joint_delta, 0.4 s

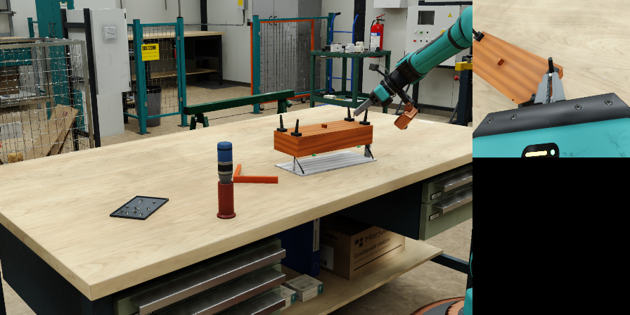R joints 26 1 112 53 55 90, 715 -159 150, 60 44 -67, 59 -81 0, 6. Camera -587 1229 505, 80 -54 -26, -57 -82 -2

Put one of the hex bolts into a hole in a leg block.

R499503503504496495494
